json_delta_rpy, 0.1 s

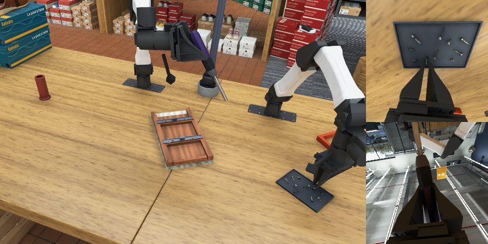R 394 72 352, -10 99 11, -99 -9 -8, 28. L 444 477 26, 0 0 -100, -69 -73 0, 11. Camera 1211 289 725, -77 -26 -59, -34 94 3

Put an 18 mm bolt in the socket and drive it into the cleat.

{"right": {"position": {"x": -3.6, "y": 3.0, "z": -4.9}, "rotation": {"roll": -0.5, "pitch": 0.6, "yaw": 1.0}, "grip": 0.24}}
